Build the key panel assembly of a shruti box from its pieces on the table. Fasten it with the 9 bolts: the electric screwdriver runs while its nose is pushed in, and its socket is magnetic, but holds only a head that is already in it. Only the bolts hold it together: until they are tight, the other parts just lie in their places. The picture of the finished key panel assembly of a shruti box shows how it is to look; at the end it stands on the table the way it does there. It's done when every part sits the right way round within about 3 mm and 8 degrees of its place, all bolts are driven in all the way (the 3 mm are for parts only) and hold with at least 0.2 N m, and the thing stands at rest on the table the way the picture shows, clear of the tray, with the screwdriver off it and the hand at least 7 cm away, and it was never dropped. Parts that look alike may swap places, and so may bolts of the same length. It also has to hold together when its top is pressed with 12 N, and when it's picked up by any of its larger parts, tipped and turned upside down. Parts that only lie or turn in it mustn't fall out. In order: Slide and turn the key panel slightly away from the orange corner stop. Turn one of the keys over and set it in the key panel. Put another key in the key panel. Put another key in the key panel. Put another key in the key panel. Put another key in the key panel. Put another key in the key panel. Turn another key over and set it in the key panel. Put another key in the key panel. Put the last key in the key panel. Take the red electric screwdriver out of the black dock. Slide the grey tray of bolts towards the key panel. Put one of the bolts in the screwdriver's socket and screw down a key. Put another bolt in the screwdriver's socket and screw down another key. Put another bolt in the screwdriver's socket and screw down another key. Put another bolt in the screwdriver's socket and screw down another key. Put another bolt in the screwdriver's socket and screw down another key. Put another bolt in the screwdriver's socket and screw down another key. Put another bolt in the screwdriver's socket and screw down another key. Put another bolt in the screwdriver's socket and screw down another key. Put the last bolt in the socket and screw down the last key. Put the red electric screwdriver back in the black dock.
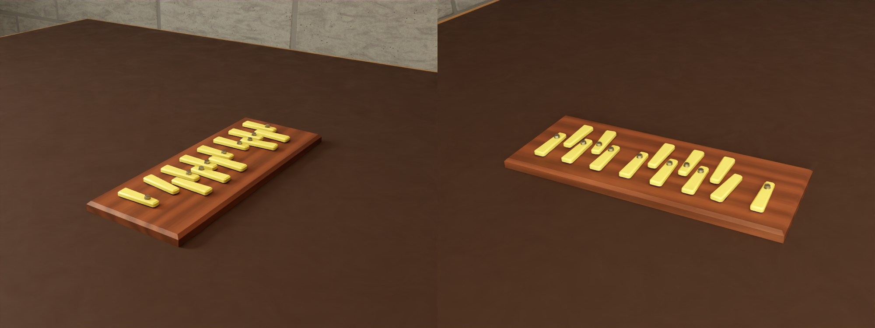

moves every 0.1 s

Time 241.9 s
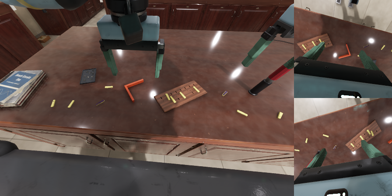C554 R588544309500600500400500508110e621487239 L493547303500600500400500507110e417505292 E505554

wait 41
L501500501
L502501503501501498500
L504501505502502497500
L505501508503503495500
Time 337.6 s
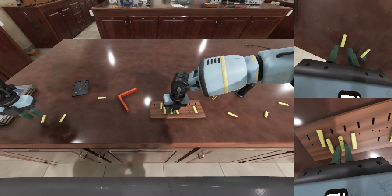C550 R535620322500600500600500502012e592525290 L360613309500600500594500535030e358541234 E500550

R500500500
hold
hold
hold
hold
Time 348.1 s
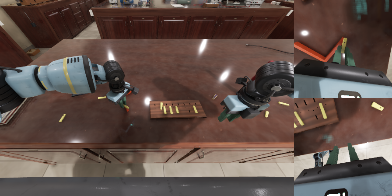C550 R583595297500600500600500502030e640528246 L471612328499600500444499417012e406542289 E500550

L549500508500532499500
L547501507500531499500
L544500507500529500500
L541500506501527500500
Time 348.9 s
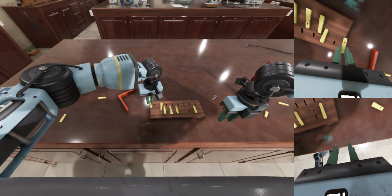C550 R583595297500600500600500502030e640528246 L506613333499600499402499483012e440545295 E500550

L521506503500514499500
L514509502501509500500
L507511501501504500500
L502511501
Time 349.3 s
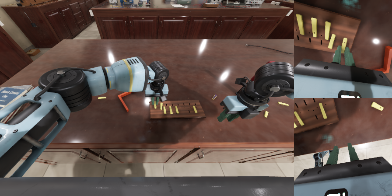C550 R583595297500600500600500502030e640528247 L512617334500600500400500497012e448548294 E500550

L500508501
L500504500
hold
hold
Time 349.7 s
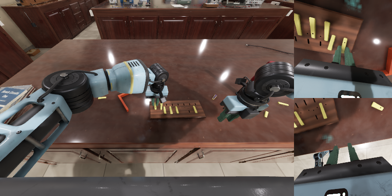C550 R583595297500600500600500502030e640528246 L512619334500600500400500497012e448549294 E500550

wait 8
L500500501500501500500
L500501501500502500500
L501502501500502500500
L500503501
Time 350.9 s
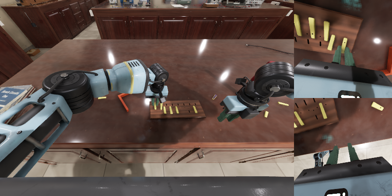C550 R583595297500600500600500502030e640528246 L512619335500600500400500499012e449550294 E500550

L500503500
L500503500
L500503500
L500500500
hold
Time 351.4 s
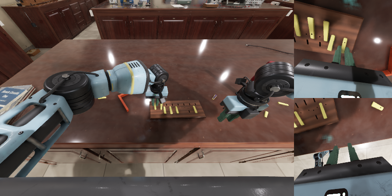C550 R583595297500600500600500502030e640528246 L512620335500600500400500500012e449550294 E500550

hold
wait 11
L500500499
hold
hold
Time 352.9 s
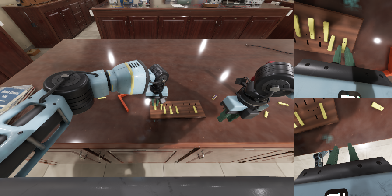C550 R583595297500600500600500502030e640528246 L512620335500600500400500499012e449550294 E500550

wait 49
L500500500500500500514
L500500500500500500507
hold
hold
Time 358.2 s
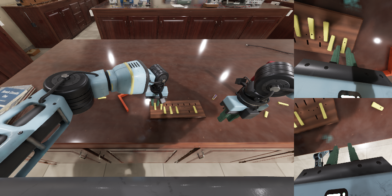C550 R583595297500600500600500502030e640528246 L512620335500600500400500499019e449550294 E500550

L500496500
L500488500
L494482502500495500511
L483481503500487500500
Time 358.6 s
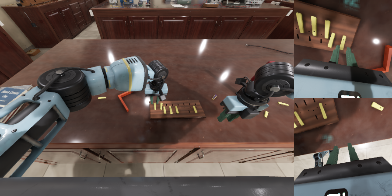C550 R583595297500600500600500502030e640528246 L510614335500600500400500494029e447547295 E500550

L470485505500478500500
L460490507500469500500
L455494507499465500500
L453496507499464500500
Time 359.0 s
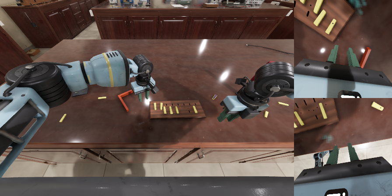C550 R583595297500600500600500502030e640528246 L493610338500600500413500450030e432544295 E500550

L452497508500463500500
L453497509500463500500
L453497509500463500500
L452498509500463500500
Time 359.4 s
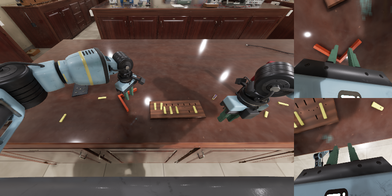C550 R583595297500600500600500502030e640528246 L472609341500600500453500412030e416543292 E500550

L451498508500463500500
L450498509499464500500e471495489
L450500509499468500500
L450502509500472501500
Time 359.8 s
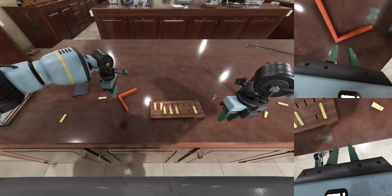C550 R583596297500600500600500502030e640528247 L451609345500600500502500400030e403542288 E500550

L451504507500479501500
L455505507500488500500
L462506507500495500500
L468506506
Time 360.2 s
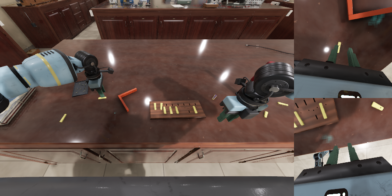C550 R583596297500600500600500502030e640529247 L433611348500600500519500402030e395543283 E500550

L476505505
L482504503
L489502502
L495501501
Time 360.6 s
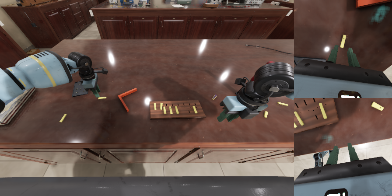C550 R583596297500600500600500502030e640529247 L426613349500600500519500402030e392544281 E500550

hold
hold
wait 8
L500502500
L500507501
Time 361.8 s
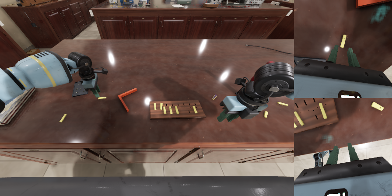C550 R583596297500600500600500502030e640529247 L426613349500600500518500402030e392545281 E500550

L499513501
L499516501
L499515500
L500513500
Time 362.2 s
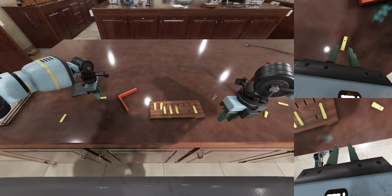C550 R583596297500600500600500502030e640529247 L425618350500600500518500402030e393548282 E500550

L500511500
L500509500
L499506500
hold
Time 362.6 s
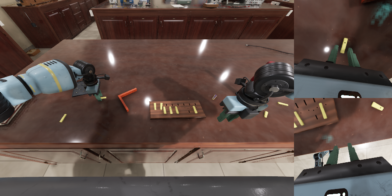C550 R583596297500600500600500502030e640529247 L425623349500600500518500402030e394549282 E500550

L500501500
L500500500500500500495
hold
hold
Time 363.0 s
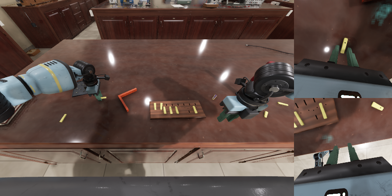C550 R583596297500600500600500502030e640529247 L425623349500600500518500402025e394550282 E500550

L500500500500500500495
hold
L500500500500500500495
hold
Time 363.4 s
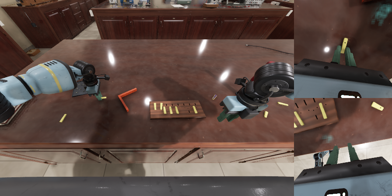C550 R583596297500600500600500502030e640529247 L425623349500600500518500402015e394550282 E500550

L500500500500500500495
hold
L500500500500500500497
hold
L500500500500500500497
L500500500500500500497
L500500500500500500497
L500500500500500500497
L500500500500500500497
L500500500500500500497
L500500500500500500497
L500500500500500500497
L500500500500500500497
L500500500500500500497
L500500500500500500497
L500500500500500500497
L500498500500500500497
L500491500500500500497
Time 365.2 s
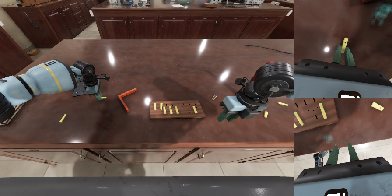C550 R583596297500600500600500502030e640529247 L425623349500600500518500402012e394549282 E500550

L503484500500501500497
L510480499500505500497
L520480497500511500505
L533485495500518500500e510490507
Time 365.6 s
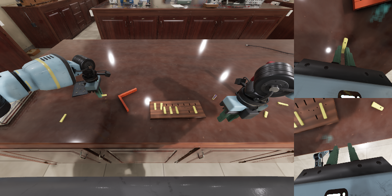C550 R583596297500600500600500502030e640529247 L430615349500600500510500401012e394546282 E500550

L543492494500524500500
L548497493500527500500
L549499492499527500500
L550499492499527500500
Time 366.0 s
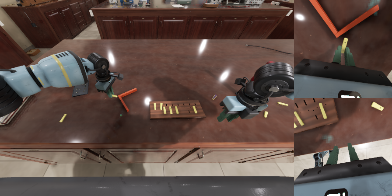C550 R583596297500600500600500502030e640529247 L446613347499600500477500403012e402545287 E500550

L550499493500527499500
L549500493500527499500
L549501492500527500500
L549500492500527500500
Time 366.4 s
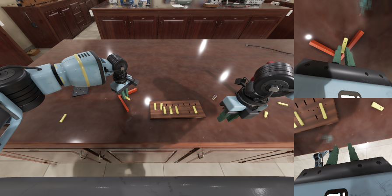C550 R583596297500600500600500502030e640529247 L471613343500600500436499423012e415545292 E500550

L549500492501527500500e535498508
L548499493501527500500
L549499493500527500500
L548500492500527500500
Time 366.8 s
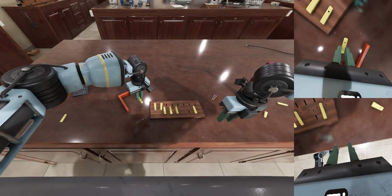C550 R583596298500600500600500502030e640529247 L492613340499600500411499455012e431546295 E500550

L546500492500525499500
L540500493500522499500
L533500494500518500500
L525499496501514500500
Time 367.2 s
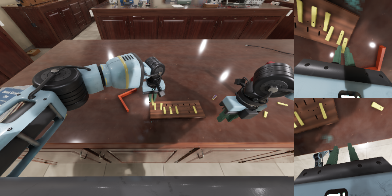C550 R583596298500600500600500502030e640529247 L508613337500600500401500484012e446547295 E500550

L517499498501509500500
L508500499500505500500
hold
hold
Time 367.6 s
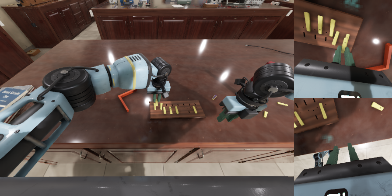C550 R583596298500600500600500502030e640529247 L514613336500600500400500496012e451547294 E500550

hold
hold
B500498500
B500494500
B500489500
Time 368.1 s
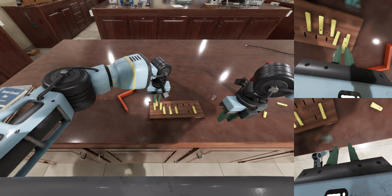C550 R583596298500600500600500502030e640529247 L514613336500600500400500496012e451547294 E500550

B500484500
B500480500
B500476500
B500472500
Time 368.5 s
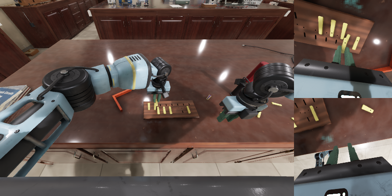C550 R583596298500600500600500502030e638529247 L514613336500600500400500496012e449547294 E500550

B500469500
B500466500
B500464500
B500463500
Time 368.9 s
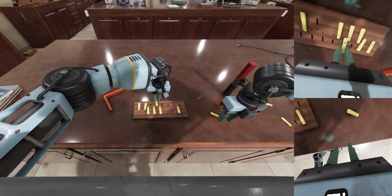C550 R583596298500600500600500502030e640529247 L514613336500600500400500496012e451547294 E500550

B500463500
B500463500
B499464500
B499465500
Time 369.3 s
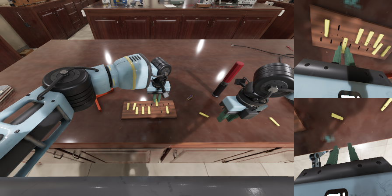C550 R583596298500600500600500502030e640529247 L514613336500600500400500496012e451547294 E500550

B500467500
B500470500
B500473500
B500477500
